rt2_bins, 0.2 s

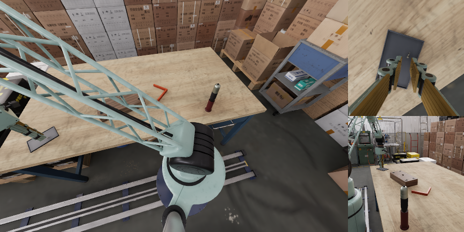R 835 299 53, 0 2 -100, -100 6 0, 22. Base. Camera 17 148 668, 29 -49 -82, -86 -51 0

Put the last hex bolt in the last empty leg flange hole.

0 128 128 125 128 129 89 223 128 128 128
